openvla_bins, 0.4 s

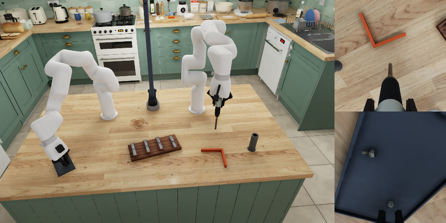R -580 286 1296, 34 84 42, 46 -54 70, 10. L 277 -50 1230, 3 80 59, -92 -21 33, 34. Camera 1028, -3 -80 -60

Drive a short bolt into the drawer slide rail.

134 131 126 153 99 165 28 128 128 128 128 128 128 0
